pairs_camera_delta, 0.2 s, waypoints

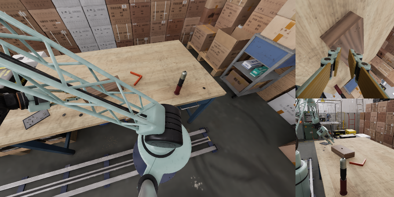R -490 -29 698, 55 -16 82, -3 -98 -18, 22. Base. Camera 668, 0 -57 -82

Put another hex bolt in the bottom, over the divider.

position x=-44 y=+18 z=-10 rotation rx=-2.5 ry=-5.1 rz=+18.1 | base forward=+0 left=+0 turn_left=+0.0
